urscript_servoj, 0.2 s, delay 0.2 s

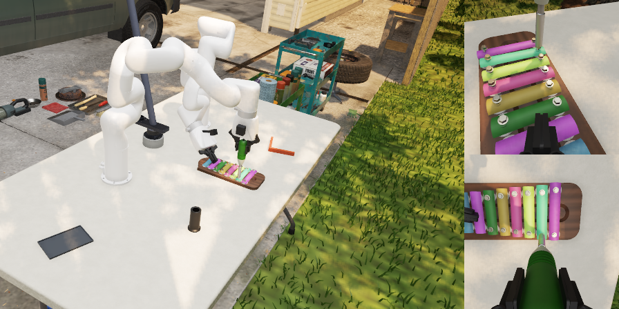R joints 3 9 29 115 0 56 -60, 488 -59 189, 0 8 -100, 100 4 0, 35. L joints 40 11 24 152 -122 48 159, 331 -3 49, 78 -26 -56, -31 -95 1, 0. Camera 1058 -1475 1010, -35 80 -49, 88 46 12
servoj([0.0488, 0.1571, 0.5127, 1.9988, -0.0075, 0.9745, -1.0489]) # right
rq_move(153) # right
servoj([0.7035, 0.1910, 0.4164, 2.6481, -2.1246, 0.8327, 2.7699]) # left
rq_move(255) # left

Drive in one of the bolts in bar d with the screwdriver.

servoj([0.0521, 0.1596, 0.5122, 1.9939, -0.0176, 0.9821, -1.0406]) # right
rq_move(182) # right
servoj([0.7015, 0.2013, 0.4133, 2.6491, -2.1274, 0.8307, 2.7696]) # left
rq_move(253) # left
